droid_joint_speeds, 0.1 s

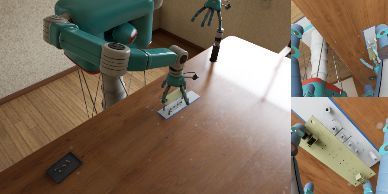R joints 94 16 -90 84 -87 71 0, 414 44 69, 1 4 -100, -8 -100 -4, 123, tips 0 -69 123, 85 0 118, 0 68 124, -75 0 122. L joints 64 115 -55 123 -48 76 40, 315 384 266, 1 -38 -93, 96 26 -10, 126, tips 0 73 123, 73 0 123, 0 -73 123, -73 0 123. Torso joints 392. Base. Camera 917 -643 816, -52 52 -67, 70 71 1

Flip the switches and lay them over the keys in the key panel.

[0.00, 0.00, 0.00, 0.00, 0.00, 0.00, 0.01, 0.14, 0.000, 0.000, 0.000, 0.000, 0.000, 0.000, 0.000, 0.000, 0.000, 0.000, 0.000, 0.000, -0.14, 0.10, 0.09, -0.18, -0.65, 0.36, 0.31, 0.00, 0.000, 0.000, 0.000, 0.000, 0.000, 0.000, 0.000, 0.000, 0.000, 0.000, 0.000, 0.000, 0.000, 0.000, 0.000, 0.00]
